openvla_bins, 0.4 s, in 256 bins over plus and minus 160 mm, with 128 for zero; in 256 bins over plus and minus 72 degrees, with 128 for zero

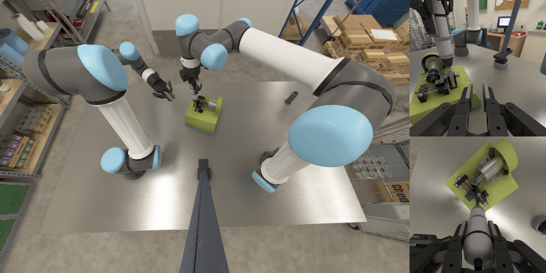R -55 -246 695, 0 39 92, 53 78 -33, 34. L -199 -230 785, 71 70 -4, -68 68 -28, 17. Camera 840, 0 -39 -92

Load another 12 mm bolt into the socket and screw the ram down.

128 128 129 128 128 128 72 128 128 128 128 128 128 51
